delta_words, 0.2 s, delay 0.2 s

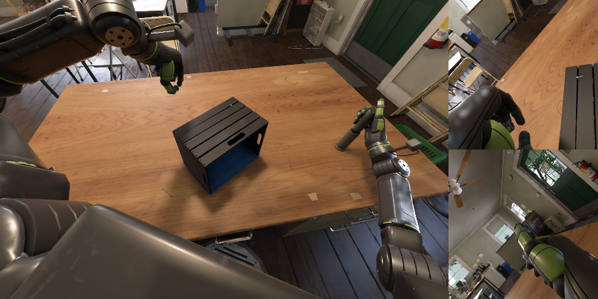R 468 412 469, -66 -7 75, 75 -17 64, 0, tips 65 95 79, 22 63 92, 5 62 94, -12 58 90, -31 62 87. L -130 277 411, 2 100 1, -18 1 -98, 2, tips 18 -35 106, 18 -60 108, 6 -44 74, -10 -40 66, -21 -39 59. Base. Camera 594, 0 81 59, 100 0 0

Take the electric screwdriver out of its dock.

R right 4 up 2 away 1 tipnear 1 tipleft 2t499500500i500497497m500496495r500497497l500498498 L near 1 close 1t500500501i500501500m499500500r499500500l500500500 B500500500
